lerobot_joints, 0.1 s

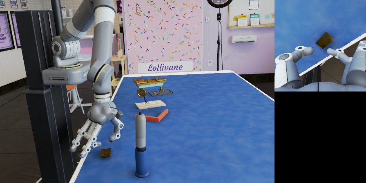R joints 20 47 -34 110 30 40 32, 402 -384 36, -2 -4 -100, -51 -86 4, 40, tips 0 -33 157, 30 123 159, 0 31 160, -30 124 157. Torso joints 747. Base. Camera 780 -1210 504, -26 92 -28, 96 26 -6
{"j1.pos": 19.5, "j2.pos": 47.2, "j3.pos": -33.9, "j4.pos": 109.7, "j5.pos": 30.0, "j6.pos": 40.3, "j7.pos": 31.7, "grip.pos": 26, "thumb_x.pos": 0.0, "thumb_y.pos": -32.7, "thumb_z.pos": 157.4, "index_x.pos": 30.3, "index_y.pos": 122.6, "index_z.pos": 158.9, "middle_x.pos": 0.0, "middle_y.pos": 30.6, "middle_z.pos": 159.9, "ring_x.pos": -30.3, "ring_y.pos": 124.3, "ring_z.pos": 156.8, "t1.pos": 746.8, "forward.pos": 0.0, "left.pos": 0.0, "turn_left.pos": 0.0}

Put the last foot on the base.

{"j1.pos": 23.5, "j2.pos": 45.2, "j3.pos": -29.0, "j4.pos": 110.0, "j5.pos": 25.6, "j6.pos": 37.5, "j7.pos": 18.0, "grip.pos": 26, "thumb_x.pos": 0.0, "thumb_y.pos": -32.6, "thumb_z.pos": 157.5, "index_x.pos": 30.3, "index_y.pos": 125.9, "index_z.pos": 155.7, "middle_x.pos": 0.0, "middle_y.pos": 30.1, "middle_z.pos": 159.7, "ring_x.pos": -30.3, "ring_y.pos": 124.2, "ring_z.pos": 156.7, "t1.pos": 746.8, "forward.pos": 0.0, "left.pos": 0.0, "turn_left.pos": 0.0}
